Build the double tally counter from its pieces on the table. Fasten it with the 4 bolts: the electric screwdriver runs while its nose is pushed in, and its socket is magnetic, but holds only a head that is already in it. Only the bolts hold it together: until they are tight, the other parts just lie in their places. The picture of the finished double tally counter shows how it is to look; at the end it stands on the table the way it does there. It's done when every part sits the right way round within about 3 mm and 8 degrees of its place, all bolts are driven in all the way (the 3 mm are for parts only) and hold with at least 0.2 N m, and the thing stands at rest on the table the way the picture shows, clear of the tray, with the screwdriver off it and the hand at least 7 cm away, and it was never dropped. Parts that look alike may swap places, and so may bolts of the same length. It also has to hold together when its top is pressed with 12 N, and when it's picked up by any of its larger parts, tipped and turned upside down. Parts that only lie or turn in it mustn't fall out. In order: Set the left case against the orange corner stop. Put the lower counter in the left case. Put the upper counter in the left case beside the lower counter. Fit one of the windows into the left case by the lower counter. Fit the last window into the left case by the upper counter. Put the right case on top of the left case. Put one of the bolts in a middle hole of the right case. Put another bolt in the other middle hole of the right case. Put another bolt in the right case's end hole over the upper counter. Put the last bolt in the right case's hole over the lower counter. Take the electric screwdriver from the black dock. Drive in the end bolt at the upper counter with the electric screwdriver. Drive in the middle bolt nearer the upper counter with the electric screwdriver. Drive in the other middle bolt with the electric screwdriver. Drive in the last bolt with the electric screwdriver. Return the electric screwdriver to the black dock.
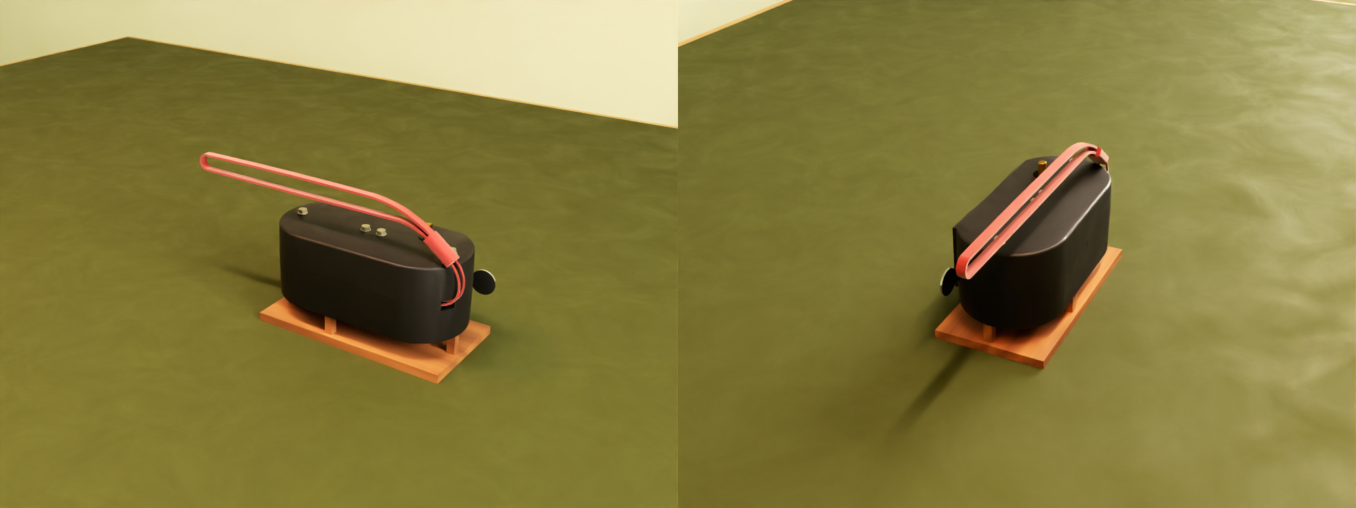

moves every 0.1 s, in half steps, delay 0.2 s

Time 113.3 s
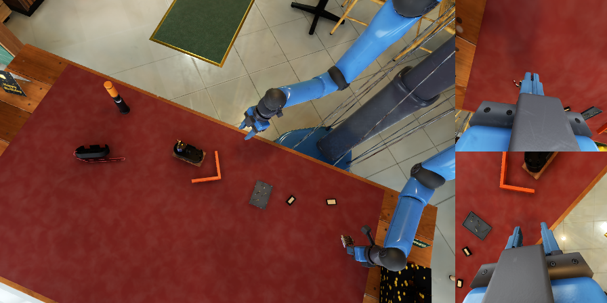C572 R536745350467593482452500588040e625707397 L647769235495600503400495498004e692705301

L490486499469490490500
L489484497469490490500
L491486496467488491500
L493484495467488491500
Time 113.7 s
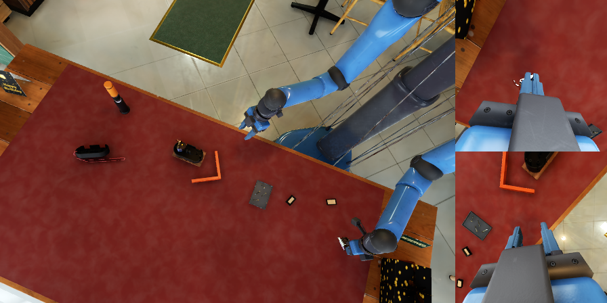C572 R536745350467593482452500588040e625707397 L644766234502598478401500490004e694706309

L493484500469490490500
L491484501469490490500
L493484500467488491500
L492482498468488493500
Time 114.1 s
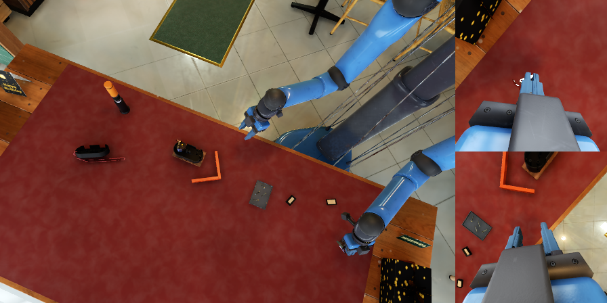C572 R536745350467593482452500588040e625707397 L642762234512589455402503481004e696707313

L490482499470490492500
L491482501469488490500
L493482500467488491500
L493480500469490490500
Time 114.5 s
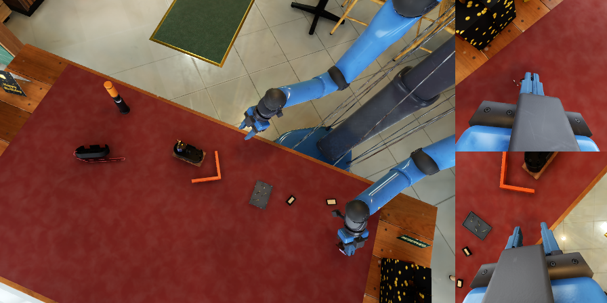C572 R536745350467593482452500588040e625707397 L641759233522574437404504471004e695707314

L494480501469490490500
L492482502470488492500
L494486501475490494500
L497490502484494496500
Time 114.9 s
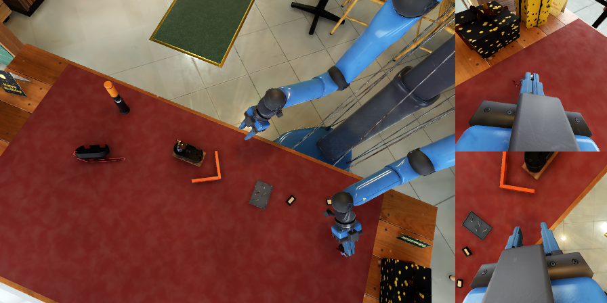C572 R536745350467593482452500588040e625707397 L639755233533555423407502462004e690706313

L498494501492498498500
hold
hold
hold
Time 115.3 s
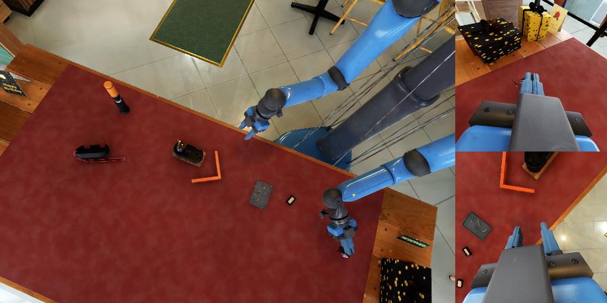C572 R536745350467593482452500588040e625707397 L638752234539543418410500457004e686705312

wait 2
B501498500
B502493500
B504486500
B506480500
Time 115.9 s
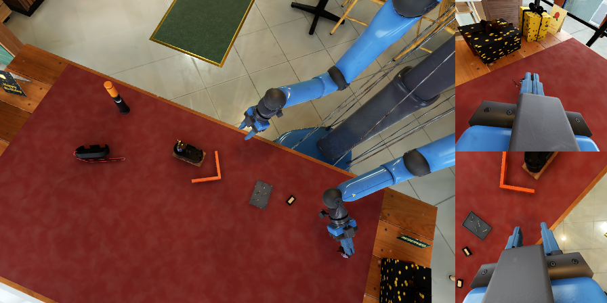C572 R536745350467593482452500588040e624707397 L638752234538543418409500457004e686705312

B508474499
B509468499
B510463500
B512459500
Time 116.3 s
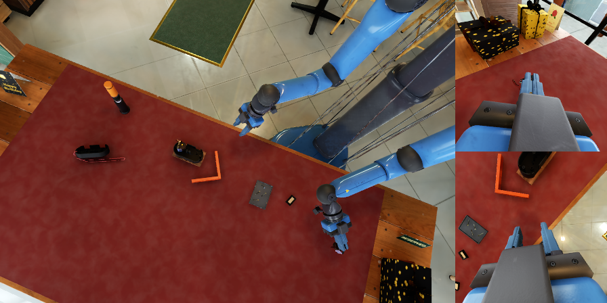C572 R529745355467593483453500588040e617707402 L631752238538543418409500458004e679705317

B514454499
B515450499
B516445499
B517442499
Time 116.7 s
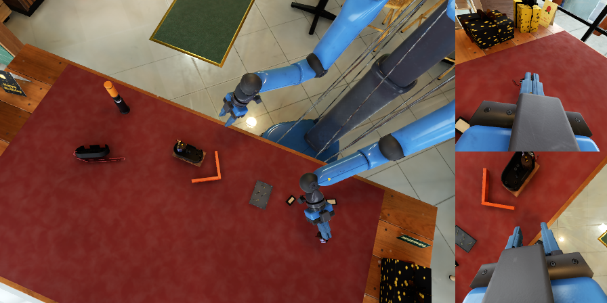C572 R513745366467593483453500588040e601707412 L615752249538543418409500458004e663705327

B518438499
B519436499
B519434499
B519433499
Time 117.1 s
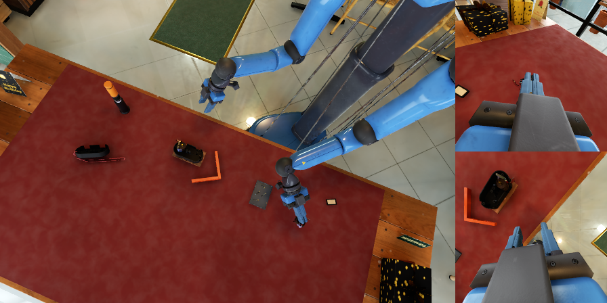C572 R490745381467593483453500588040e579707427 L591752264538543418409500458004e640705342

B520432499
B521432499
B520432499
L500500500 B520432499
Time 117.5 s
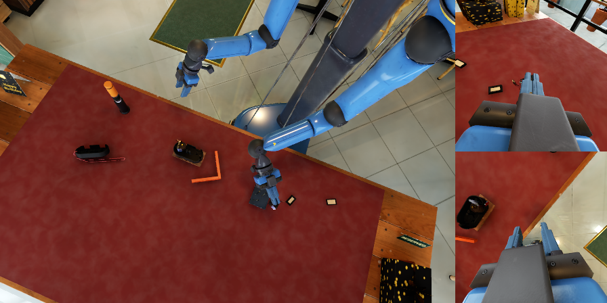C572 R464745399467593483453500588040e553707445 L565752281538543418409500458004e614705359

B519433499
B519435499
B518438499
B517441499
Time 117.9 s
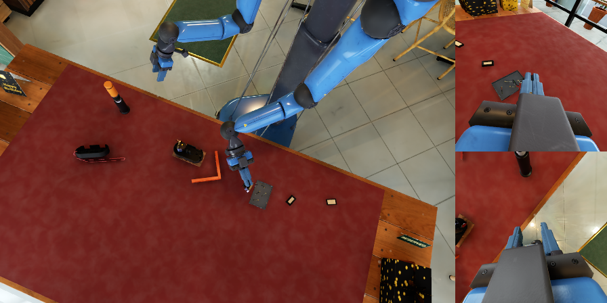C572 R438745417467593483453500589040e527707462 L538752299538543418409500459004e588705377

B516444499
B516448499
B514452499
B512457499
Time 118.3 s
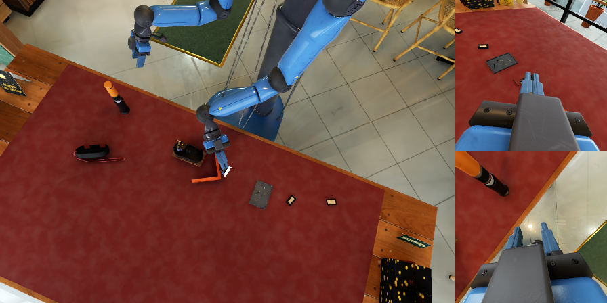C572 R415745433467593483454500589040e504707478 L515752315537543418409500459004e564705393

B511462500
B510467500
B508472500
B507478499
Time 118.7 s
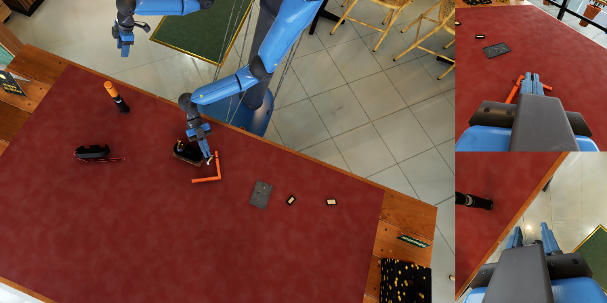C572 R398746445467593483454500589040e487707490 L498752326537542417409500459004e547705404

B505484499
B503490500
hold
hold
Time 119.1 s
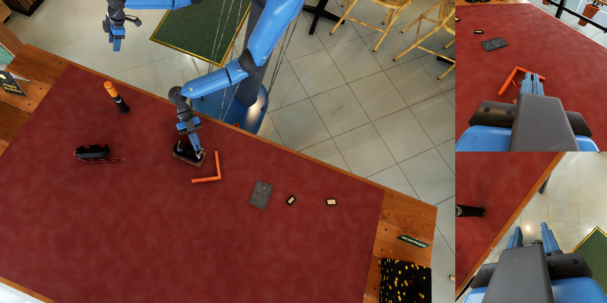C572 R389746451467593483454500589040e478707496 L488752332537542417409500459004e538705410

hold
hold
hold
hold
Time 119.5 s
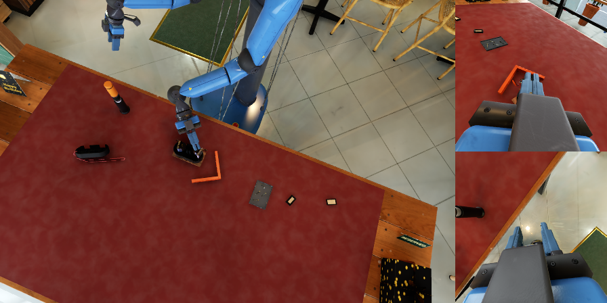C572 R389745451467593483454500589040e478707496 L488752333537543417409500459004e538705410

hold
hold
hold
hold
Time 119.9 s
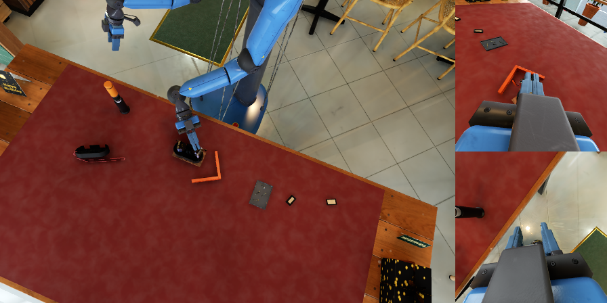C572 R388746451467593483454500589040e478707496 L488752333537543417409500459004e538705410

hold
hold
L499500503
L497502507
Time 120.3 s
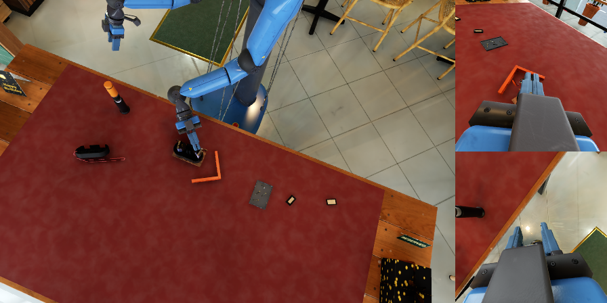C572 R389745451467593483454500589040e478707496 L488752333537543417409500459004e538705410

L496506512
L494514513500502500500
L494520513
L497518507
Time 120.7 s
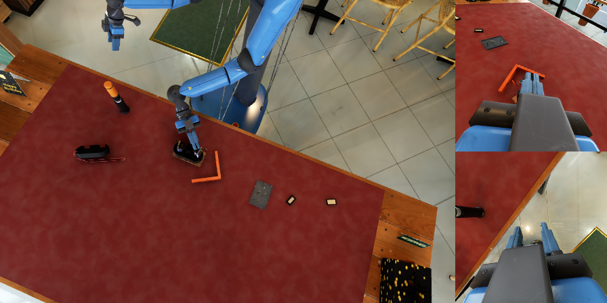C572 R388745451467593483454500589040e478707496 L487753334537543417409500459004e537705411

L498512501
hold
hold
hold
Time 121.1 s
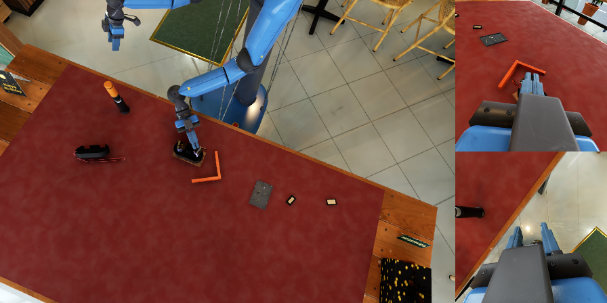C572 R388745451467593483454500589040e478707496 L487757336536542417408500460004e536705410

hold
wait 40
L498500501
L498502501498500501500
L498504501
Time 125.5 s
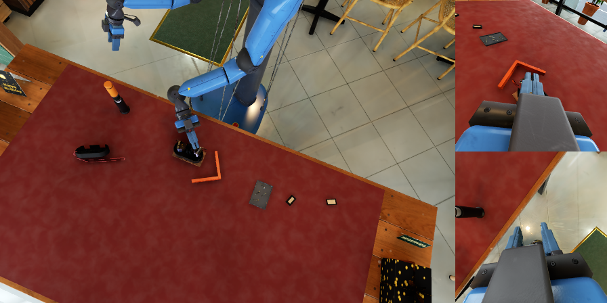C572 R388745451467593483454500589040e478707496 L487757336536543417408500460004e536705410

L498506501
L498508501
L501512502
L503514501
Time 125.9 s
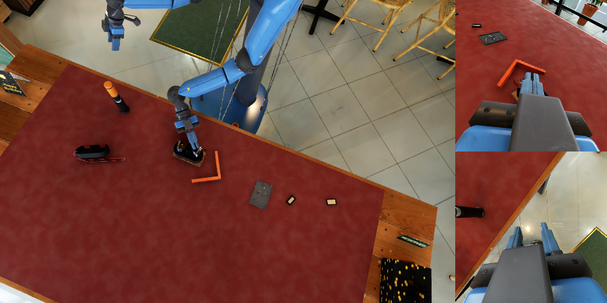C572 R388745451467593483454500589040e478707496 L486758336536542417408499460004e535705410

L500516500
L500516500
L500512500
L500508500
